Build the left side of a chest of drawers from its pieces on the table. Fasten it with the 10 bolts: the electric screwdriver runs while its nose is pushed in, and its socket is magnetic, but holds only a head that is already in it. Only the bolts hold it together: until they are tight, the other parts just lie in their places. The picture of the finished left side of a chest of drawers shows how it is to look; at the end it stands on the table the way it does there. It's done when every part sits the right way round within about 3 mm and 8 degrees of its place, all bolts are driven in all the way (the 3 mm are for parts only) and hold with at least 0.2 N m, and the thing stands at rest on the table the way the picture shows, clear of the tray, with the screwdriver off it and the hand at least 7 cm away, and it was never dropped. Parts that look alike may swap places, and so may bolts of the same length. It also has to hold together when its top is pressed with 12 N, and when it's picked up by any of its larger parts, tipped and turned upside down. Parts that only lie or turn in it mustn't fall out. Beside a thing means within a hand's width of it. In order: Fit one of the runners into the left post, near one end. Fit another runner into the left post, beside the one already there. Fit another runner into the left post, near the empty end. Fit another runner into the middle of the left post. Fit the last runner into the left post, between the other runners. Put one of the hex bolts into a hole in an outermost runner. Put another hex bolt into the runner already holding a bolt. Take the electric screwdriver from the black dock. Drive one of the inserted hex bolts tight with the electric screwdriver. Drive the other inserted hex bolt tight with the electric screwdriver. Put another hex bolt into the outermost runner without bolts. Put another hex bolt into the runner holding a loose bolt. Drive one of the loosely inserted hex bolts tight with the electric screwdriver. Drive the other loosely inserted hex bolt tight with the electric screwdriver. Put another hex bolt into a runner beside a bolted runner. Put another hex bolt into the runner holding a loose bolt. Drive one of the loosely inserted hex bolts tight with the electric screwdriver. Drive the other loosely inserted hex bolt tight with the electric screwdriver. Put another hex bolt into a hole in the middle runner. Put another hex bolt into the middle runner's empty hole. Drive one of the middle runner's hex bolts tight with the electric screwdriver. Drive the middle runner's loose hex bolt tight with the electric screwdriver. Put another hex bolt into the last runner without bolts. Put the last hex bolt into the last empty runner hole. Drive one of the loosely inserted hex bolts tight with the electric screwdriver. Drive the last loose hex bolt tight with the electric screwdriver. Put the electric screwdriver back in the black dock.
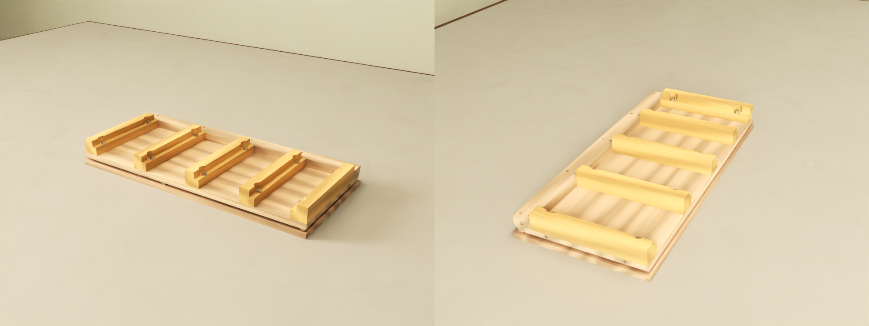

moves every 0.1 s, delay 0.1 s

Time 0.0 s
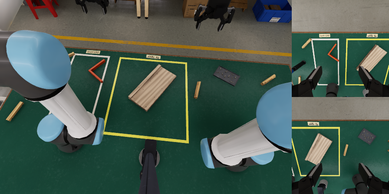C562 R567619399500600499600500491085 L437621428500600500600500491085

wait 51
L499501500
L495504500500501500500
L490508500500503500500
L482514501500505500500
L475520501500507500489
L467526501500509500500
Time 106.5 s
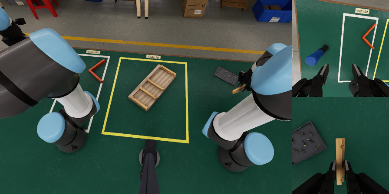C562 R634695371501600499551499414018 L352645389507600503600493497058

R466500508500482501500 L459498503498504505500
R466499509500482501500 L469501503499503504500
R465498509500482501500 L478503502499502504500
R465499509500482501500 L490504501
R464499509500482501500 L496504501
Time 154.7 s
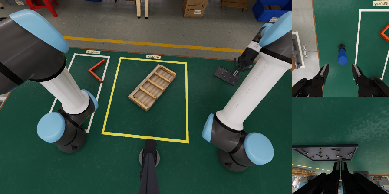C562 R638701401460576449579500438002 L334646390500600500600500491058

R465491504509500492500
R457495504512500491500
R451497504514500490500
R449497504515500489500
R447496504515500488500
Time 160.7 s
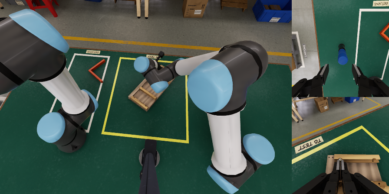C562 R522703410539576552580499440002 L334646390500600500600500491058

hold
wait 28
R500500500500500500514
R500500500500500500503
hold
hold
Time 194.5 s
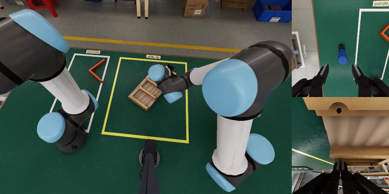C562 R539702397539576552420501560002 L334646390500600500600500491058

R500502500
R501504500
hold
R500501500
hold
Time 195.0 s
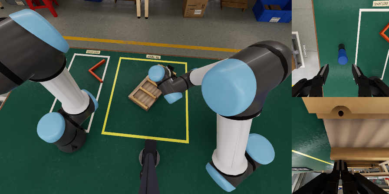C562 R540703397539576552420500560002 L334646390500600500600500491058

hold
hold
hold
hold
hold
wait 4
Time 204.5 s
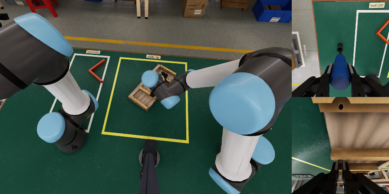C562 R528704382534582546420501559008 L338637389500600500600500491035

L524478503
L534487504
L543496503
L550501503
L553503503
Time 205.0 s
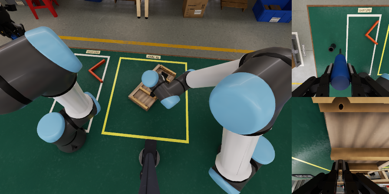C562 R528704382534582546420501559008 L358631391499600500600501491035

L552504502
L553504501
L553505501
L553505502
L552504502
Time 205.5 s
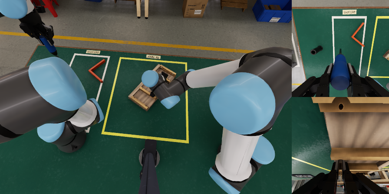C562 R528704382534582546420501559008 L387634392499600500600501491035

L553504502
L553504503
L553504503
L552504502
L553504502
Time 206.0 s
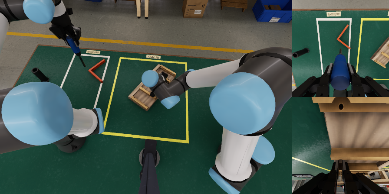C562 R528704382534582546420501559008 L416637394499600500600501491035

L554505503
L554505503
L552505502
L552505503
L553505505
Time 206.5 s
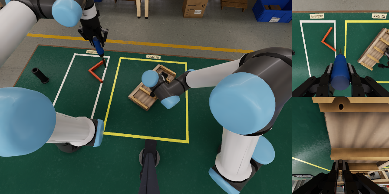C562 R528704382534582546420501559008 L446640396499600500600501491035

L554505504
L553504503
L553504504
L552505505
L552506504
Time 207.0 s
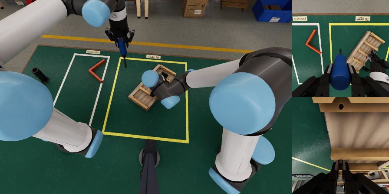C562 R529704382534582546420501559008 L475643398499600500600501491035

L552505504
L553505504
L553506503
L551506502
L551505502
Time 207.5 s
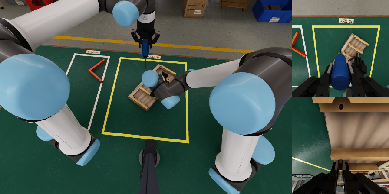C562 R529704382534582546420501559008 L504647400499600500600501491035

L546507503
L541510504
L530511504
L519510503
L509509502
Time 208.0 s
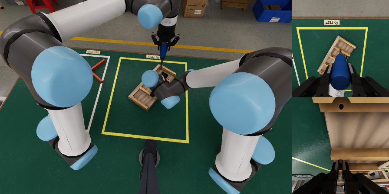C562 R529704382534582546420501559008 L524652401500600500600500491035

L502506501
L500502501
hold
hold
hold
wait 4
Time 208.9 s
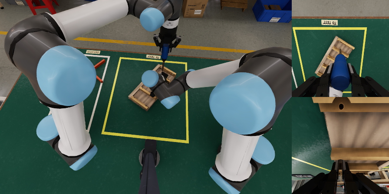C562 R529704382534582546420501559008 L524654402500600501600500491035

hold
hold
hold
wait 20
L500500502
R501506501 L500501507
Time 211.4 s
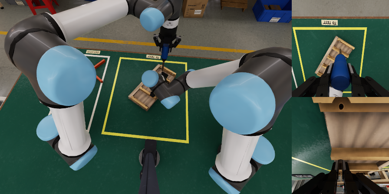C562 R529704382534582546420501559008 L524654402500600501600500491035

L499502513
L499503519
L500505521
L500505519
L500504513
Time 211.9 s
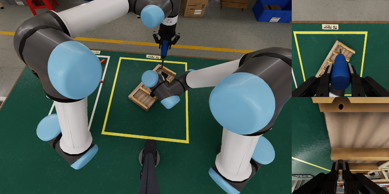C562 R528704382534582546420501560008 L524656410500600500600500491035

L500503506
L500501502
hold
hold
hold
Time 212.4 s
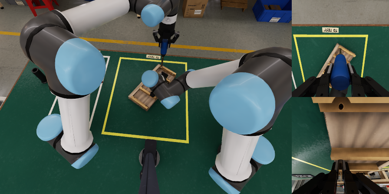C562 R528704382534582546420501559008 L524657413500600501600500491035

hold
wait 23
L500500500
L500503499
L500505499
L500506499
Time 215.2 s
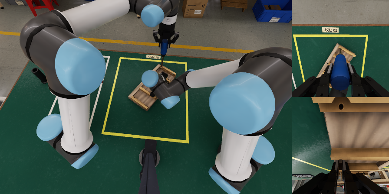C562 R528704382534582546420501559008 L524658413500600500600500491035

L501505500
L501506500
L500507500
hold
hold
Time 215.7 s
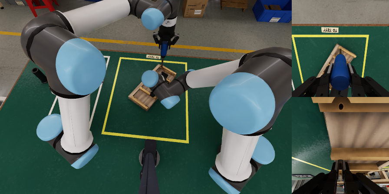C562 R528704382534582546420501559008 L524660413501600501600499491035

hold
L500505499
hold
L500505500
L500505500
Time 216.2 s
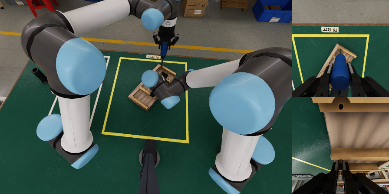C562 R528704383534582546420501559008 L524660413500600501600500491035

hold
L500505499
L500506500
hold
hold
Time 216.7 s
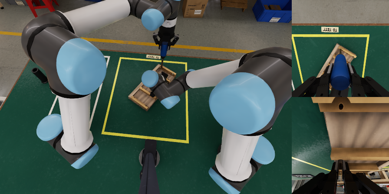C562 R528704383534582546420501559008 L524661413500600501600500491035

hold
hold
hold
L500505499
hold
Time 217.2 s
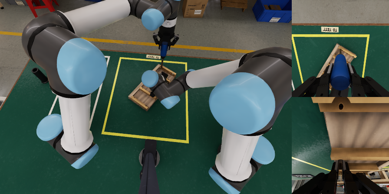C562 R528704383534582546420501559008 L524661413500600501600500491035

L500506500
hold
hold
hold
hold
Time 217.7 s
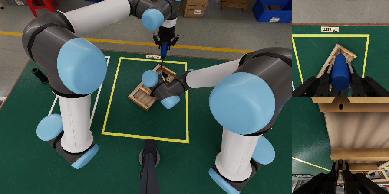C562 R528704383534582546420501559008 L524661413500600501600500491035

hold
hold
L499506499
hold
hold
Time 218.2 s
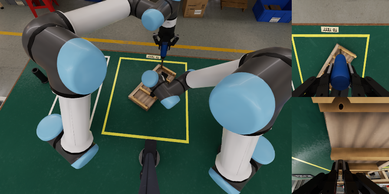C562 R528704383534582546420501559008 L524661413500600501600500491035

hold
L500506500
hold
hold
hold
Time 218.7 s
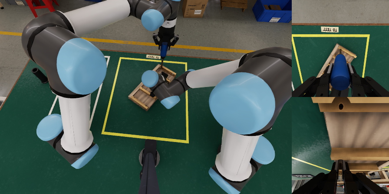C562 R528704383534582546420501559008 L524662413500600501600500491035

hold
hold
L500506499
hold
hold
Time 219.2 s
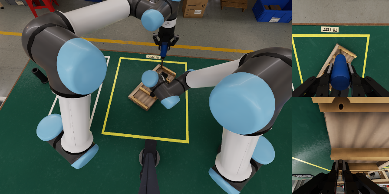C562 R528704383534582546420501559008 L524662413500600501600500491035

L500506500
hold
hold
hold
hold
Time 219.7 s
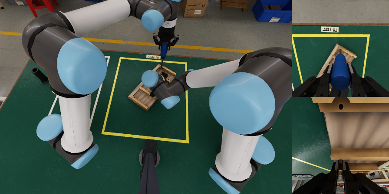C562 R528704383534582546420501560008 L524662413500600501600500491035

hold
hold
L500506500
hold
hold
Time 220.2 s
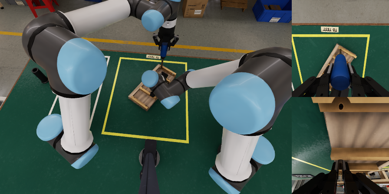C562 R528704383534582546420501560008 L524662413500600501600500491035

hold
hold
hold
hold
hold
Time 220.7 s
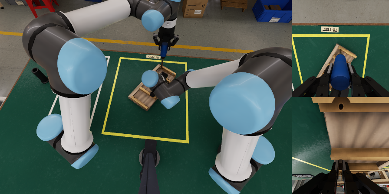C562 R528704383534582546420501560008 L524662413500600501600500491035

L500506499
hold
hold
hold
hold
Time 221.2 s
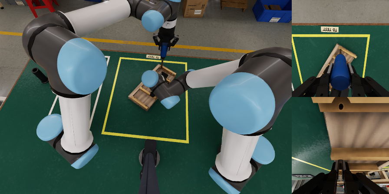C562 R528704383534582546420501560008 L524662413500600501600500491035

hold
hold
hold
hold
L499504500
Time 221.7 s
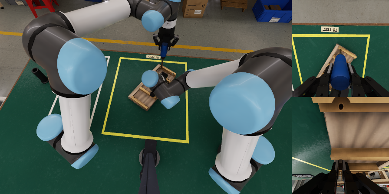C562 R528704383534582546420501560008 L524662413500600501600500491035

L499502499
L500499499
L500496499
L500495500
L499494500
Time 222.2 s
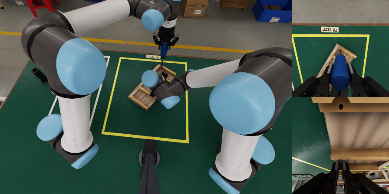C562 R528704382534582546420501559008 L524661413500600501600500491035

L500494500
hold
hold
L500499500
hold
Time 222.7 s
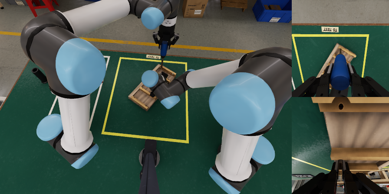C562 R528704382534582546420501559008 L524660413500600501600500491035

hold
hold
R501507501 L500497500
L501495500
R502507501 L504492497
